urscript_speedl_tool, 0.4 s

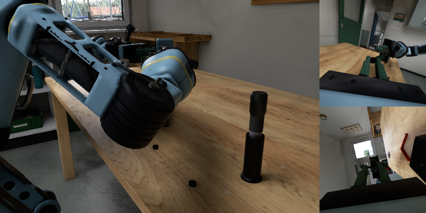R -6 115 920, -17 0 98, 0 100 0, 30. L -31 116 968, 71 0 -70, -70 0 -71, 16. Base. Camera 356, -1 31 95, 100 2 0

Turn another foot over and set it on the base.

speedl(in_tool([-0.001, 0.000, 0.012, 0.00, -0.01, 0.00]), a=5) # right
rq_move(185) # right
speedl(in_tool([0.000, 0.000, 0.000, 0.00, 0.00, 0.00]), a=5) # left
rq_move(255) # left
set_base([0.000, 0.000, 0.000])
